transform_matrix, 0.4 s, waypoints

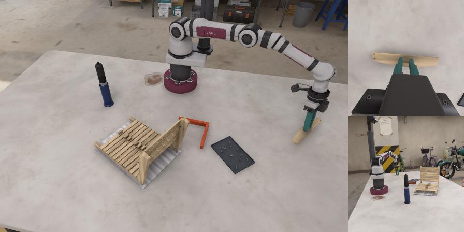R 229 564 42, 10 11 -99, 80 -60 1, 17. Camera 993 191 765, -69 -16 -70, -22 98 -1
matrix: 0.591 0.800 0.097 0.229 0.792 -0.599 0.114 0.564 0.149 0.010 -0.989 0.042; gripper: 0.017

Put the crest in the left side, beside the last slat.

matrix: 0.562 0.827 -0.005 0.250 0.824 -0.560 0.082 0.455 0.065 -0.050 -0.997 0.086; gripper: 0.013
